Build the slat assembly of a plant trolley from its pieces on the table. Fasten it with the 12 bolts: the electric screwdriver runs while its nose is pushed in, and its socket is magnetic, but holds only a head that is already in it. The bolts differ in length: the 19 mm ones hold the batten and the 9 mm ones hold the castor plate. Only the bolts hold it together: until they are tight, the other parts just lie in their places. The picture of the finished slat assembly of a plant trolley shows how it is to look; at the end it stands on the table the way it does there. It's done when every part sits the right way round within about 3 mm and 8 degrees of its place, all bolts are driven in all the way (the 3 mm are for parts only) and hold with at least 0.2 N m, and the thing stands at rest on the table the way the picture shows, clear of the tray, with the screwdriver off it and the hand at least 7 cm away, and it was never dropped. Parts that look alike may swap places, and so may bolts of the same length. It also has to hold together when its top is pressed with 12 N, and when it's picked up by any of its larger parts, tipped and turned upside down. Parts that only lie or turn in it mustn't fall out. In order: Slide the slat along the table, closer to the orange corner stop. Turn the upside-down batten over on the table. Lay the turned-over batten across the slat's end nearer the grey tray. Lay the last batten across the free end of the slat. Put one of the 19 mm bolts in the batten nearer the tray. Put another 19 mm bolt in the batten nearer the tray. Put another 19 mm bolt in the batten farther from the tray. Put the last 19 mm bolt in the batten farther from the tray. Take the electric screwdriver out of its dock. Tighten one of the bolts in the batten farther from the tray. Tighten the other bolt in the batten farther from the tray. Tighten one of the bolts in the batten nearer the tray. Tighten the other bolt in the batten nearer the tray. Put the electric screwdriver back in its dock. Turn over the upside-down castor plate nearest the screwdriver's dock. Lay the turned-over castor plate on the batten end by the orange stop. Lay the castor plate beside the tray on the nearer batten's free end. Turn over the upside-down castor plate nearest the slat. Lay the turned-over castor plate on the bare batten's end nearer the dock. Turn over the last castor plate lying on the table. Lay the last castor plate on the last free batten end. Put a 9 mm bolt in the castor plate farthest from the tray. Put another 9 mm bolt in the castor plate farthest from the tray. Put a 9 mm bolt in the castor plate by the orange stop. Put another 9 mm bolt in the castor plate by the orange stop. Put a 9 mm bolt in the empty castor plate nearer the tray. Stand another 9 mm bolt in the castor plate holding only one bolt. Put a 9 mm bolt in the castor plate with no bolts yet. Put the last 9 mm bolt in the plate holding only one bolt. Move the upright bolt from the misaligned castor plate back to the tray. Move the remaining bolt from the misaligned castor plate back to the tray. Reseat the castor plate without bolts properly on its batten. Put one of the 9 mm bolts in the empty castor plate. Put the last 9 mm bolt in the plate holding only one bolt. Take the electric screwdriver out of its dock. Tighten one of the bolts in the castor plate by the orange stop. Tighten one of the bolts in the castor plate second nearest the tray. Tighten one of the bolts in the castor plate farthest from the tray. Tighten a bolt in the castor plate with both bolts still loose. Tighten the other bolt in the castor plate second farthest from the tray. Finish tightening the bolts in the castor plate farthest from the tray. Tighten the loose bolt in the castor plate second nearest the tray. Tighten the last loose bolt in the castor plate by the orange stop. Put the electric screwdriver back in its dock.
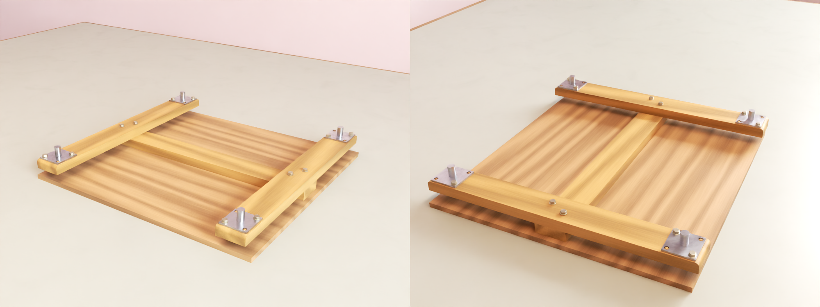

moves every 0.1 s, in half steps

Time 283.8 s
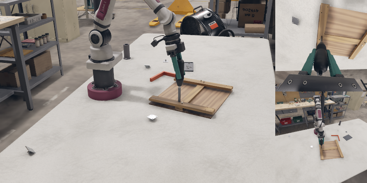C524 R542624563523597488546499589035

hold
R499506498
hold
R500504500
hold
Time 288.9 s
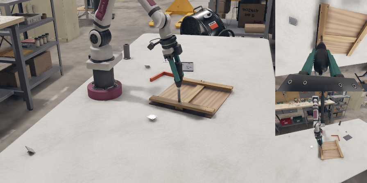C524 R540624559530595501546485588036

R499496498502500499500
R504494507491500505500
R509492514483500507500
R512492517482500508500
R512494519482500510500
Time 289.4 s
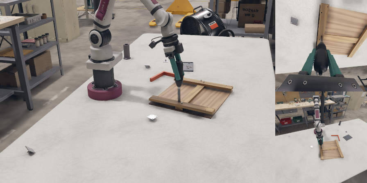C524 R541624561526596492547494588035

R511492515486500509500
R504488507496500501500
R499482498503500497500
R498482494
R501482496502500499500
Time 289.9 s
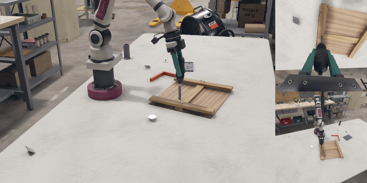C524 R542620563524596488547499588035

R505476488
R509472482
R509476481
R509484482
R505490490
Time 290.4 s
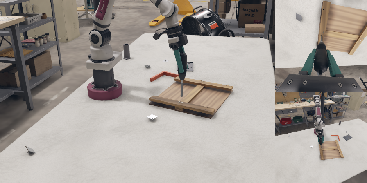C524 R544615559524596489546499589035

R501496497
hold
hold
hold
hold
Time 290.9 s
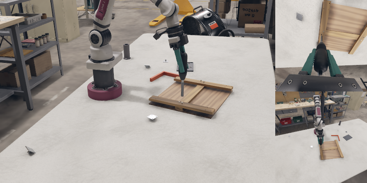C524 R545615559524596489546499589035

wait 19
R500502500
R500508500
R500518500
R500524500
R500524500
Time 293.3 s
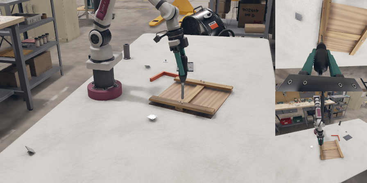C524 R545619558524596489546499589035

R500516500
R498510501
R499506498
R499504498
R500504500
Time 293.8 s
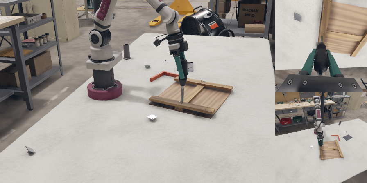C524 R545622558524596489546499589035

R500506500
R500508500
R498508501
R499508503
hold
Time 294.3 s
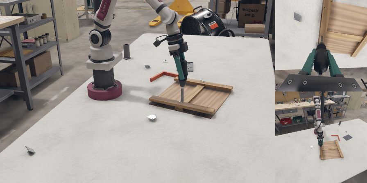C524 R545622558524596488547499589035

R501508502
hold
hold
hold
R500506500
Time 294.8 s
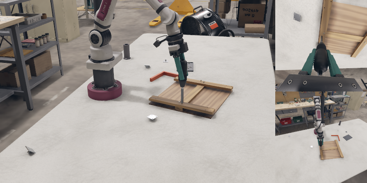C524 R545623558524596488546499589035

hold
R500504500
hold
hold
hold
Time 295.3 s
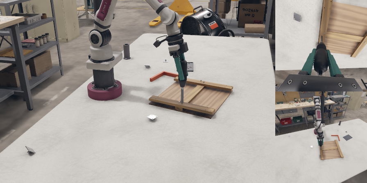C524 R545623558524596489546499589035

hold
hold
hold
hold
hold
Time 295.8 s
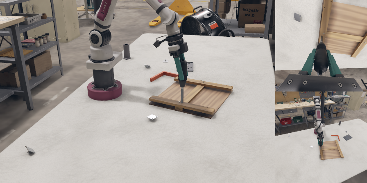C524 R545623558524596489546499589035

hold
hold
R501506502
hold
hold
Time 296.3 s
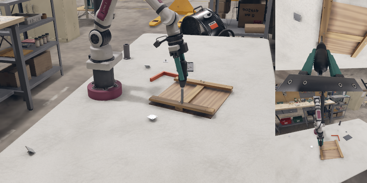C524 R545623558524596488546499589035

hold
hold
R500504500
hold
R500506500
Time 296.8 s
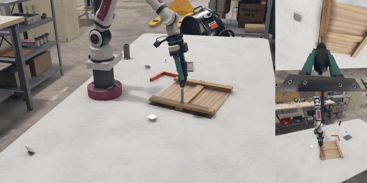C524 R545623558524596489546499589035

hold
hold
hold
hold
R500506500
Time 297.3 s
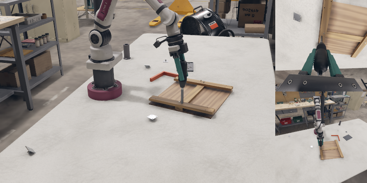C524 R545623558524596489546499589035

hold
hold
hold
hold
hold
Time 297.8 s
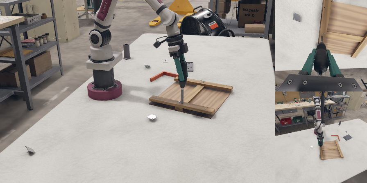C524 R545624558524596489547499589035

R501506502
hold
hold
hold
hold
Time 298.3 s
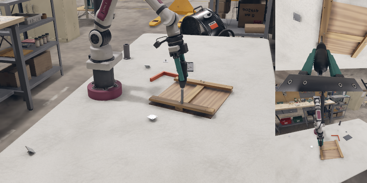C524 R545624558524596488546499589035

R500506500
hold
hold
hold
hold
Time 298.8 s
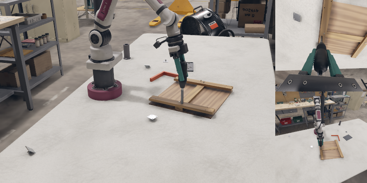C524 R545624558524596489546499589035

hold
R498506501
hold
hold
hold
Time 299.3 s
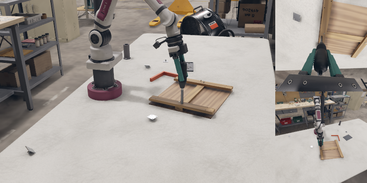C524 R544624558524596489547499589035

hold
R500506500
hold
hold
R500506500
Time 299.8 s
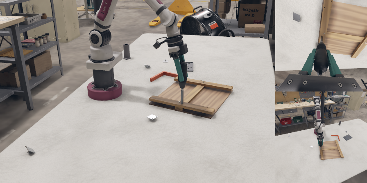C524 R544624558524596489547499588035

hold
hold
hold
R500506500
hold
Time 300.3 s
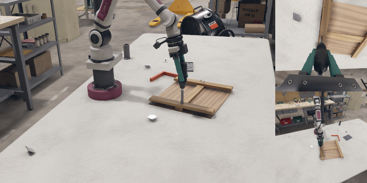C524 R545625558524596489546499589035

hold
hold
R500506500
hold
hold
hold
R501506502
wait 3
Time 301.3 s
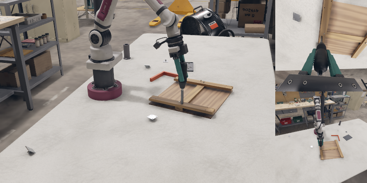C524 R545625558524596488546499589035

hold
hold
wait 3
R501504502500500500500
R503500503496500501500
R505496509491500505500
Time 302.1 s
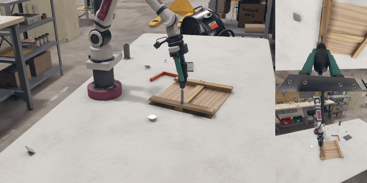C524 R545624559523596487547501588035

R507498515485500507500
R508500518483498507500
R508500518484498509500
R506500513490500507500
R503498501504500499500
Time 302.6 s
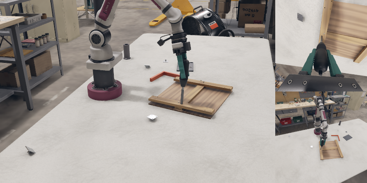C524 R546624562516595473546517587035

R496496493515500493500
R493494485520500490500
R490494482519500488500
R490492480518500490500
R493490483512500492500
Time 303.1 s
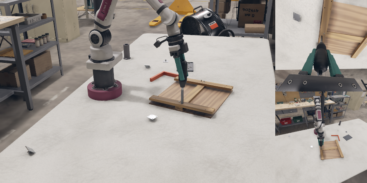C524 R545623559524596489546498589035

R500484494503500497500
R503480503494500502500
R504480505
R507482508498498501500
R514478519500494500500
